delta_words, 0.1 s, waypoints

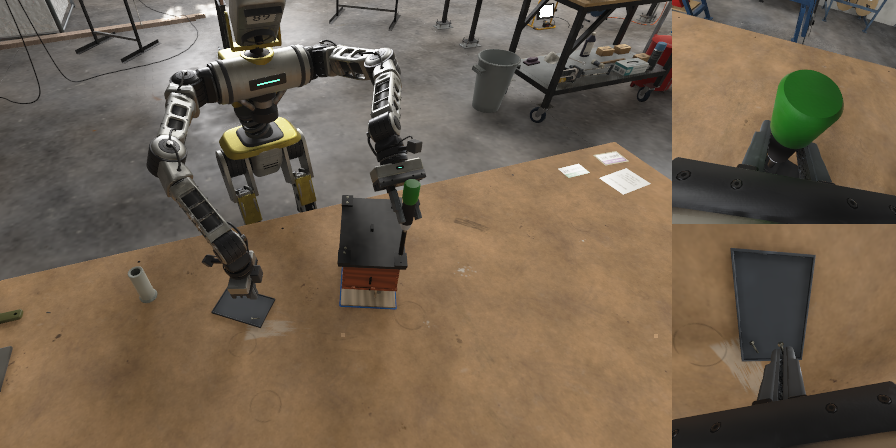R -219 897 636, 10 99 10, 3 -10 99, 2. L 164 626 653, 25 61 -75, -95 0 -32, 29. Base. Camera 960, 0 71 71, 100 0 0

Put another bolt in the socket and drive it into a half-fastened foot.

R right 9 up 6 away 9 tipaway 1 ccw 8 tipright 4 open 1 L down 4 near 1 tipaway 0 close 29 B500500500
